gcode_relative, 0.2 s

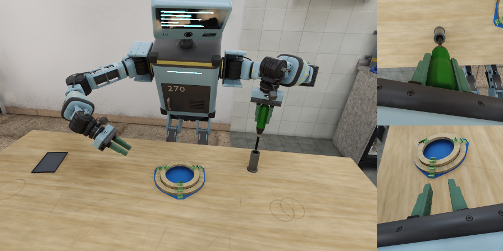R 531 -189 120, 0 84 -55, 100 0 0, 30. L 430 351 257, -1 -1 -100, -26 -97 1, 33. Base. Camera 1271 146 656, -88 -9 -47, -12 99 2

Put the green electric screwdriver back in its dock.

T2 G91 G1 X-0.6 Y0.7 Z-16.9 A0.0 B0.0 C0.0 S0.5
